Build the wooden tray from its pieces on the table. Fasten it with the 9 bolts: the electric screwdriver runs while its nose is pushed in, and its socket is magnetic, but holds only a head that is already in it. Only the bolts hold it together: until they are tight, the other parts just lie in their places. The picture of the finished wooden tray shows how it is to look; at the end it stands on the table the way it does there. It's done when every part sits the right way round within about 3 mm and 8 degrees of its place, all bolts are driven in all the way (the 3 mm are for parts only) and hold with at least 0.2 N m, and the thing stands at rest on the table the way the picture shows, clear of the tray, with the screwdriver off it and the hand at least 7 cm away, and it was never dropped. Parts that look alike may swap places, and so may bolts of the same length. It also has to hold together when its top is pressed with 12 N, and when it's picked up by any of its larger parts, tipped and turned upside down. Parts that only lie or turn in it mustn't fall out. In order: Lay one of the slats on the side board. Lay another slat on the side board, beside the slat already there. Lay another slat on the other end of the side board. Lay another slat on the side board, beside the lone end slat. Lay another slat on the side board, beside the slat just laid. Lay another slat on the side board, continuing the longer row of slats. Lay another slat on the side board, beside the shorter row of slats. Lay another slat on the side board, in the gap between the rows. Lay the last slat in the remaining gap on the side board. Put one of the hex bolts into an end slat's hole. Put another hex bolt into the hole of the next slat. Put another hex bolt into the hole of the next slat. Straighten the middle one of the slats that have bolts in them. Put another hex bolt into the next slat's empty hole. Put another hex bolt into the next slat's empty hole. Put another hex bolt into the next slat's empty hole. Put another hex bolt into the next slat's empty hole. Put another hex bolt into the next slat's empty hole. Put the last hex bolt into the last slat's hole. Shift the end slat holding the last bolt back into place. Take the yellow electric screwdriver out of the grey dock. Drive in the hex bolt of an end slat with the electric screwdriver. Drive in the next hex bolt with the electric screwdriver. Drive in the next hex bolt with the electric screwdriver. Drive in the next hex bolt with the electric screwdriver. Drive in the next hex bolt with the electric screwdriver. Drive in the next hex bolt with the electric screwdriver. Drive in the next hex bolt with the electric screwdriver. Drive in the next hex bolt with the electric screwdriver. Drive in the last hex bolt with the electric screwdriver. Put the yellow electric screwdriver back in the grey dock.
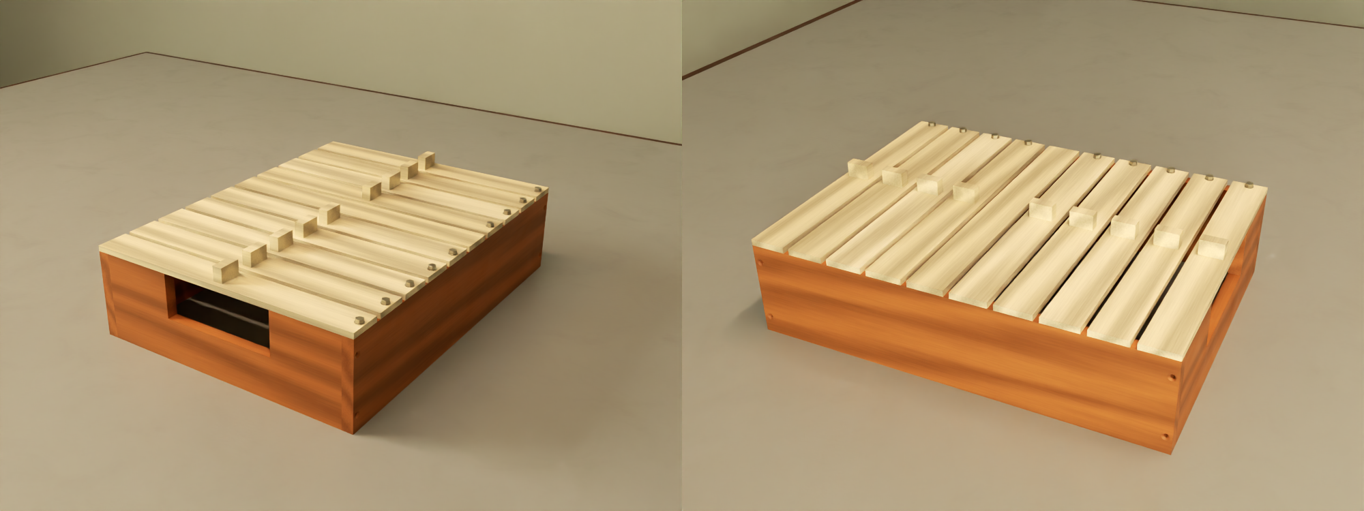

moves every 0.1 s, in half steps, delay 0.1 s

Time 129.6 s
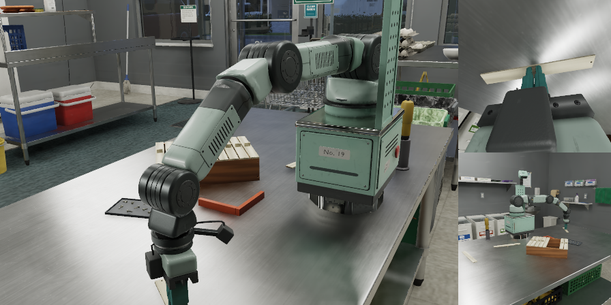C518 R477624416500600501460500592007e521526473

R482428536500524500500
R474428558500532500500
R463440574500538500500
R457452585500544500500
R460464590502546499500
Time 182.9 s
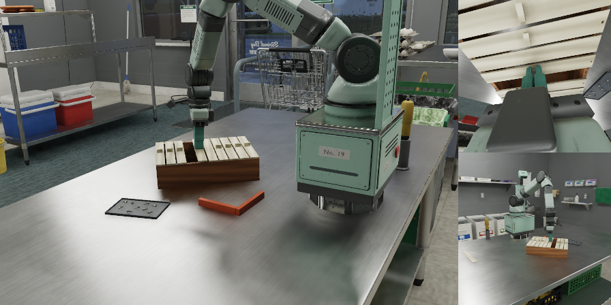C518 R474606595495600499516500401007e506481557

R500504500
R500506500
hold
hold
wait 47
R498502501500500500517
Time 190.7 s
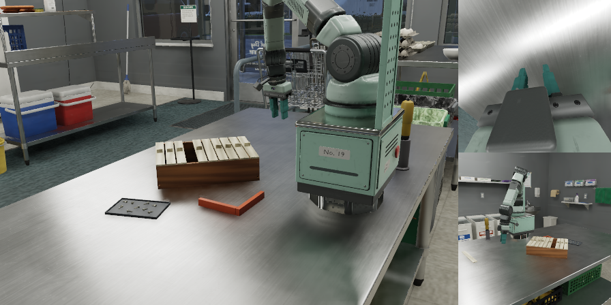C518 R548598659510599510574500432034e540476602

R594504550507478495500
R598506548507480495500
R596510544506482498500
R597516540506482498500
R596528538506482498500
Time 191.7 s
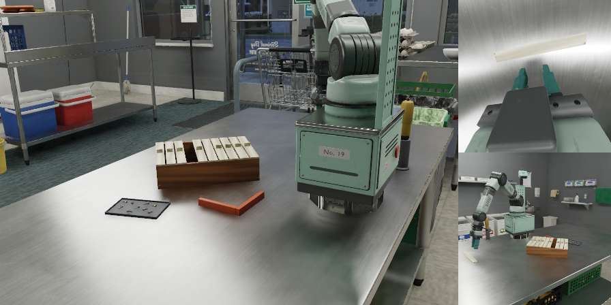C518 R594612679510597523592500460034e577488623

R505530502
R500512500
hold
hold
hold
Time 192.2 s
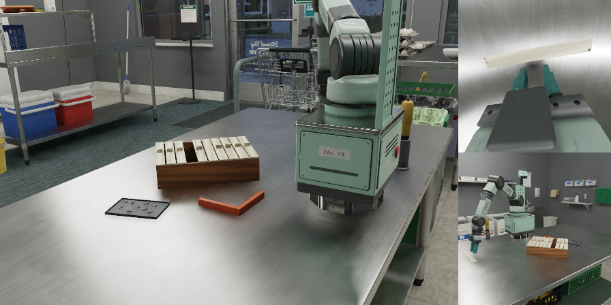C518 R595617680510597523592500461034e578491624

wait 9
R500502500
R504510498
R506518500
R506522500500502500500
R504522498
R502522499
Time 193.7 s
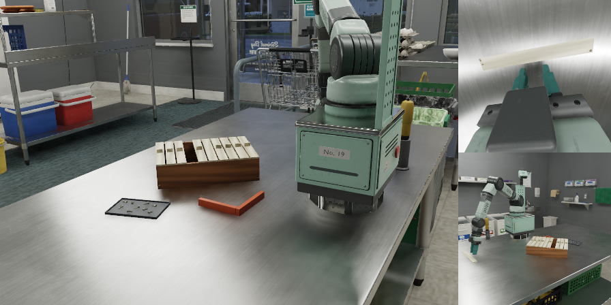C518 R596620679510597523592500460034e579494625

R503522501
R504514509
R506504515
R508494518
R508488518
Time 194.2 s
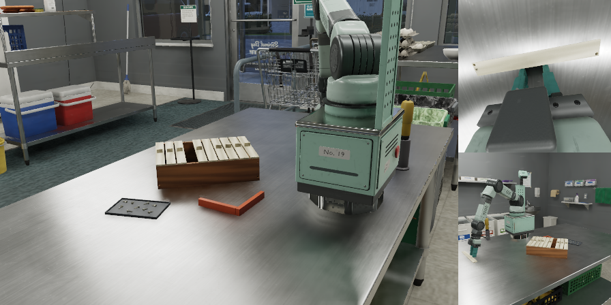C518 R597624681510597523592500460034e580498627

R508488518
R508490520
R510494520
R511494521
R511496521
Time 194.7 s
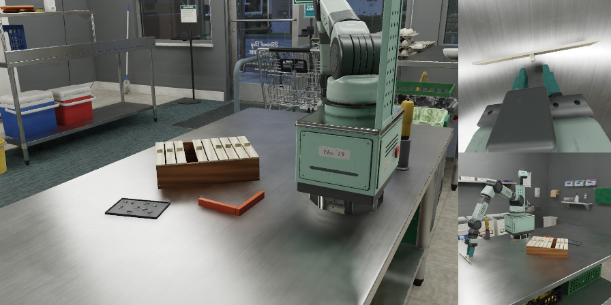C518 R600622686510597523592500460034e581499627

R509494522498500501490
R508494520493500503500
R509492522485500506500
R511492526478500509500
R512490528474500511500
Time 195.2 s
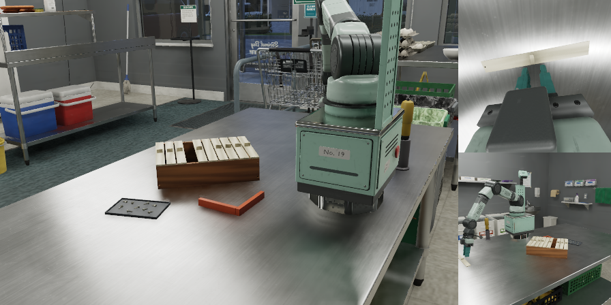C518 R602620692508598518592500460024e584502629

R509486522476500510500
R506486515482500508500
R504490509489500505500
hold
hold
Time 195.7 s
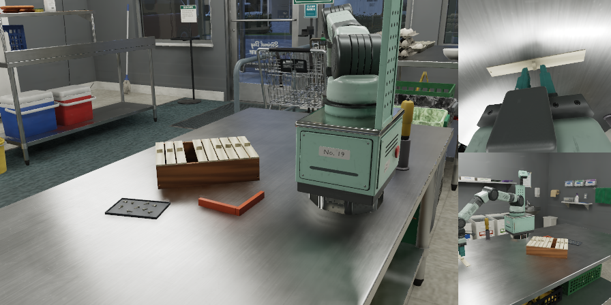C518 R604617697500600499592499460024e589513631

hold
hold
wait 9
R500508500
R500524500
R498534501
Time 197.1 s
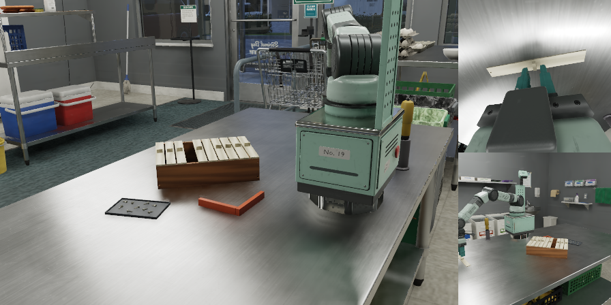C518 R604618697500600499592499460024e589513631

R498532501
R501524502
hold
hold
R500500500501500502476
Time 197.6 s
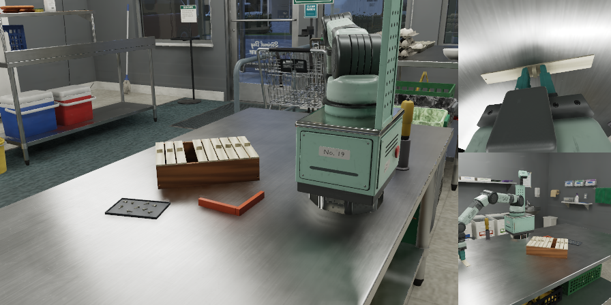C518 R604624697500600499592499460024e589519632

hold
hold
hold
hold
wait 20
R499492498500498500500
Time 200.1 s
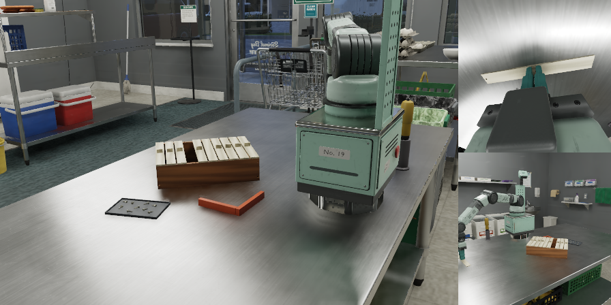C518 R604624697500600500592500460007e590519632

R497470499500496500500
R487444499500492500500
R463428494499486498500
R437428485499478498500
R416440476498474501500
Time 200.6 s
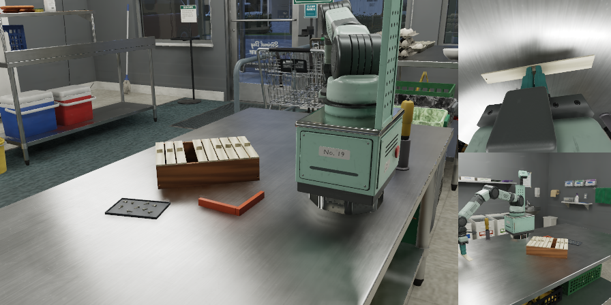C518 R597610695500600500595500470007e585505630

R407456469498472501500
R401464465500468500500
R401468461500466500500
R401472459498464501500
R402478456498462501500
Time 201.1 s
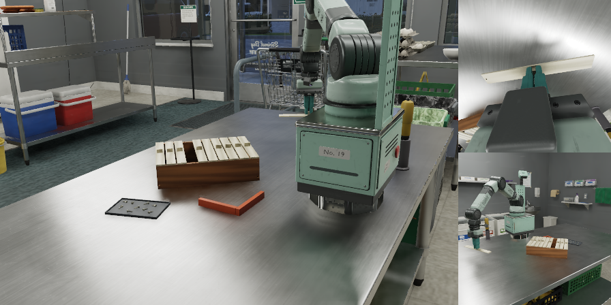C518 R572601686500600499600500499007e572491623

R403482454500462500500
R402484452500460500500
R403488449500460500500
R406490446500458500500
R407490443498458501500
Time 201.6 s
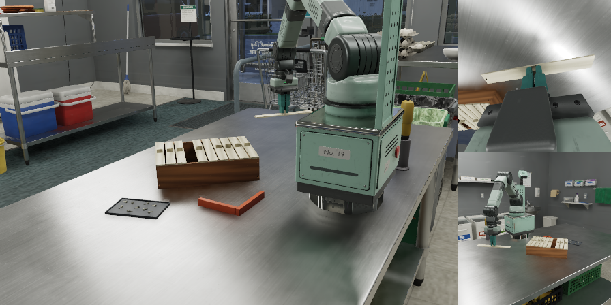C518 R546597673500600500593500536007e560482616

R410490444498458501500
R412492439500458500500
R414492434500456500500
R419496434500456500500
R415498431500456500500
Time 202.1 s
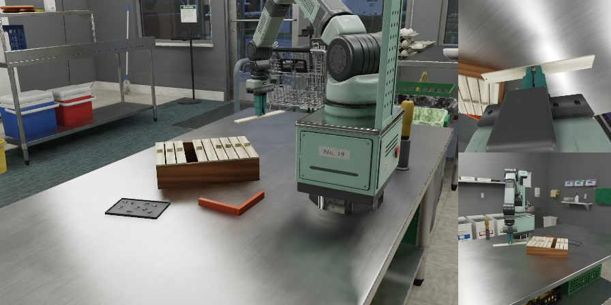C518 R523595657501600499572500569007e550477609

R417498431500458500500
R418500428498458501500
R419502425498460501500
R421502425500460500500
R422498422500460500500
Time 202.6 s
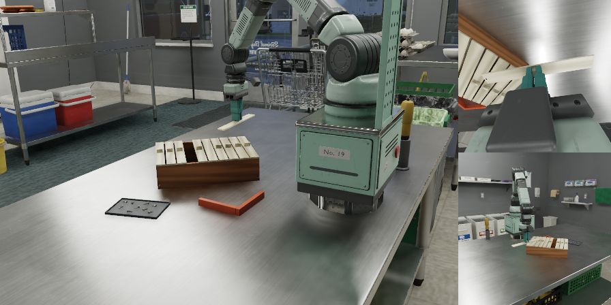C518 R503595640501600499545501589007e542476603

R427498422500462500500
R428498415500462500500
R429500413500462500500
R432498414500466500500
R434500413500468500500
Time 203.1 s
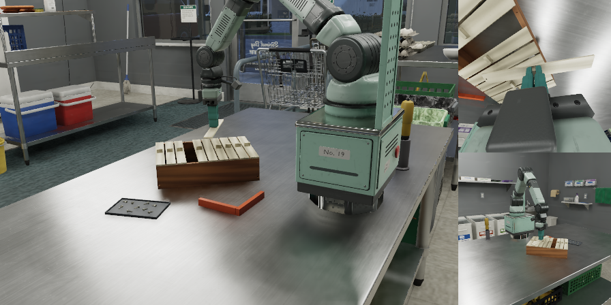C518 R484595619501600500511500599007e531475593

R437502411500470500500
R444508413498474501500
R454520421498478501500
R464530439500482500500
R478540462
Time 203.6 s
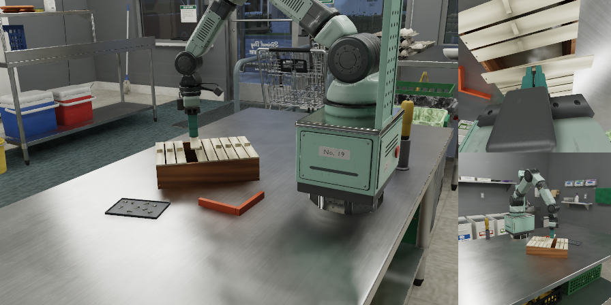C518 R468599595501600500485500599007e519478582

R489538485501496502500
R498524496
R500506500
hold
hold
hold
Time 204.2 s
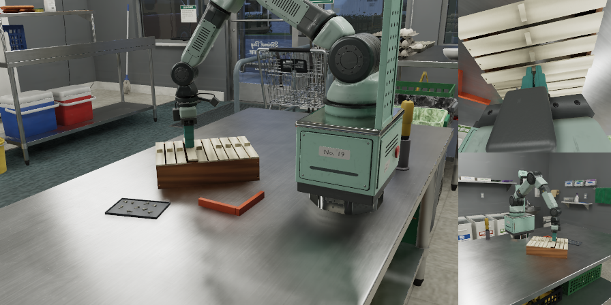C518 R467604594501600500484500599007e516481582

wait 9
R498502501
R497506503499500498500
R497508503
R499510503
R500508500
R502506499
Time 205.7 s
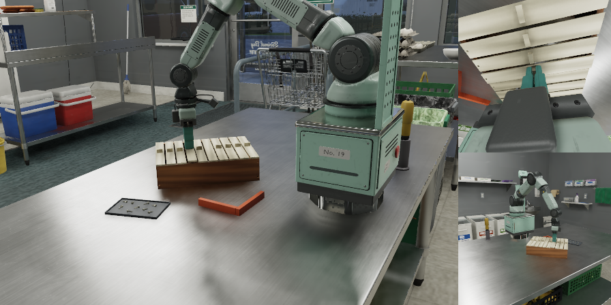C518 R466605594502600500484501599007e515483582

R502506499
hold
R501506502
R501506502
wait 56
R501504502500500500517
hold
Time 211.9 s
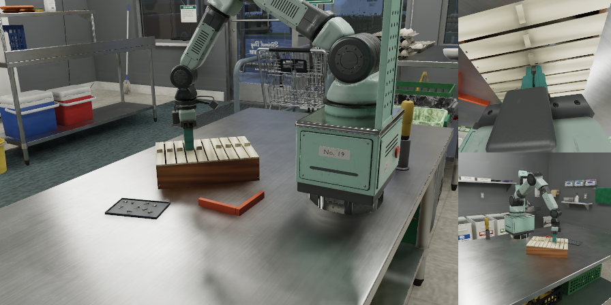C518 R466606594501600499484501599007e515483583

hold
hold
hold
hold
R499488498
R498464496500498500500
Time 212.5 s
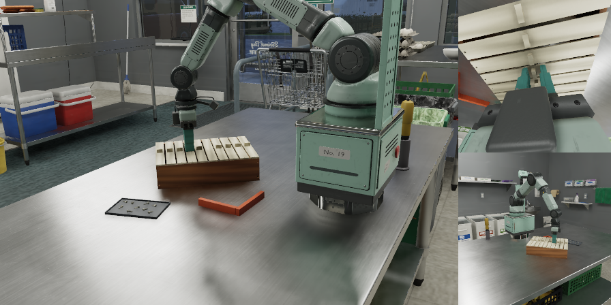C518 R466606594501600500484501599024e515483583

R488452477501496497505
R474456444502492495500e494480466
R462472414501490493540
R456484404502488490540
R453494398502486488540
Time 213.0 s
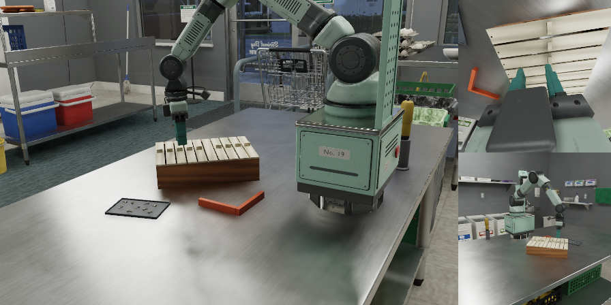C518 R460597581505600501478500598050e515479576

R455500402504486488537
R457502401504484488500
R459502400504484490500
R459502400504484490500
R459502400504486490500
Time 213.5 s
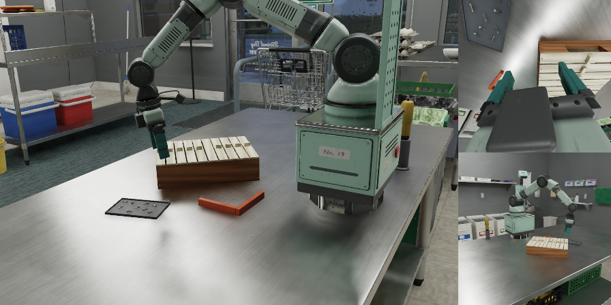C518 R448597553516598506463500593094e502488556

R459504402504486490500
R459506407505488491500
R463518416504490494500
R469534431502490495500
R477546455
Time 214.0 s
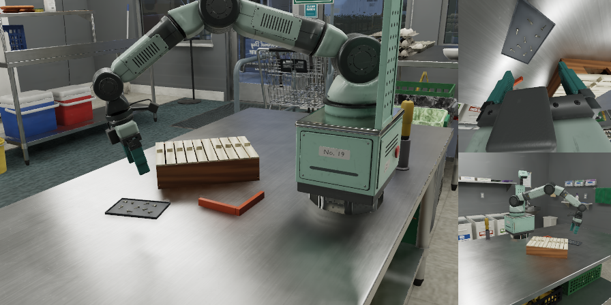C518 R437601530523597512454500589094e494505540

R489548479501496497500
R495536493
R499516498
hold
hold
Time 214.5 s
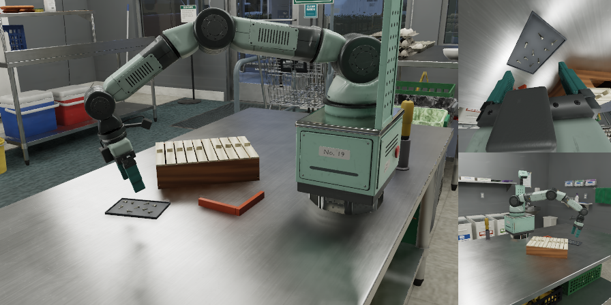C518 R436608527524596513452500588094e492513537

hold
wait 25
R500488500500498500460
R498466501500492500460
R496450506502476499460
R491446515505456496460
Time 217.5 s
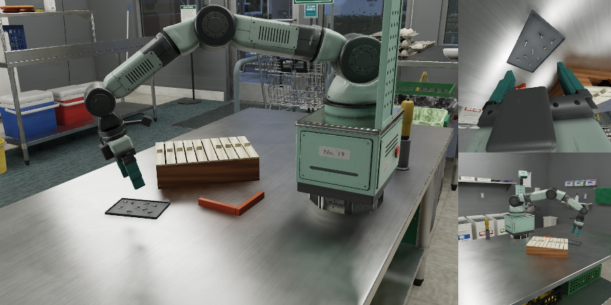C518 R436603527523596514448500585074e493508537

R488468522511444489460
R486504528517440484471
R488536524525440481500
R491546519533444480500
R494546511540450481500
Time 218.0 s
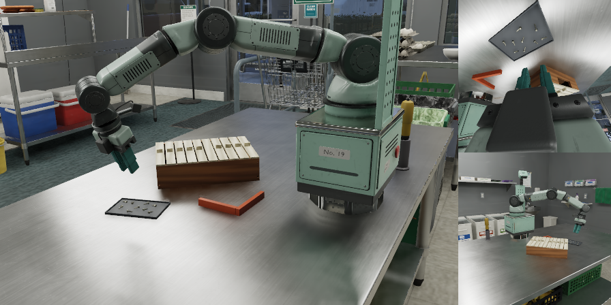C518 R433602533522589539413500549024e492518528

R496546506547452483500
R497542503547458487500
R499540503544464492500
R499540503535474496500
R498542501521486498500
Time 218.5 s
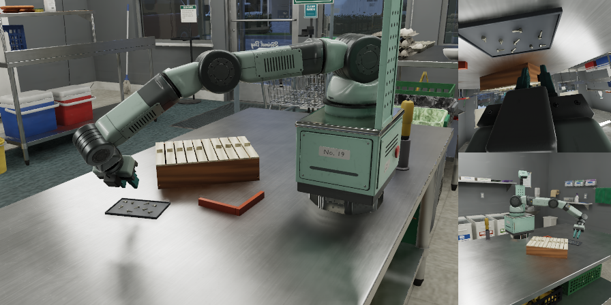C518 R432613534510564576401500513024e495540513

R500534500508494499500
R500518500
hold
hold
hold
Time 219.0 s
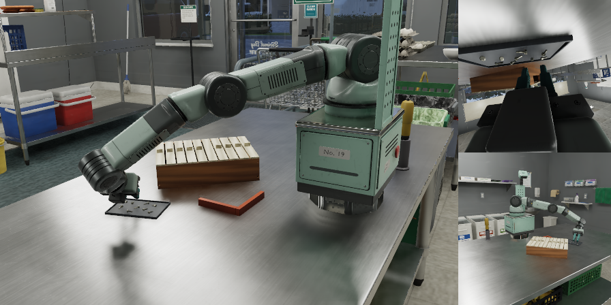C518 R431618534507559580400500509024e496547512

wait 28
R500502500500500500487
R501506502
R502510504
R502510504500498500500
R502510504
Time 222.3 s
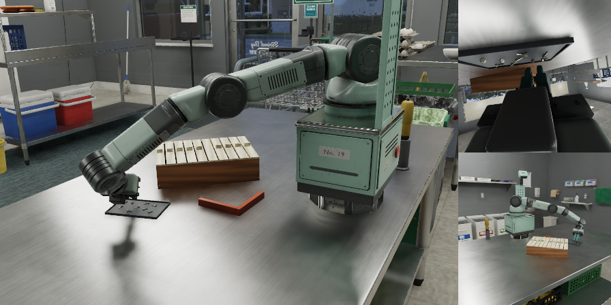C518 R432619535507559580400500509011e496548512

R500510504
R500510504
R499508503
R499508503
R501508502
